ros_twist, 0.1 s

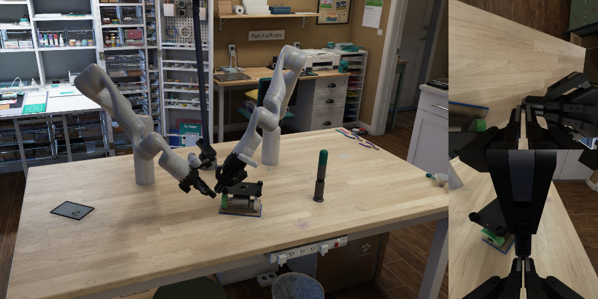R 501 -151 140, 0 70 -71, 100 0 0, 3. L 501 -111 158, 1 -58 -82, 1 -82 58, 6. Camera 1773 -578 891, -86 33 -39, 35 94 1

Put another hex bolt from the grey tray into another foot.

right_twist: {linear: {x: 0.000, y: 0.000, z: 0.000}, angular: {x: 0.00, y: 0.00, z: 0.00}}
right_gripper: {position: 0.018}
left_twist: {linear: {x: 0.000, y: 0.000, z: 0.000}, angular: {x: 0.00, y: 0.00, z: 0.00}}
left_gripper: {position: 0.000}
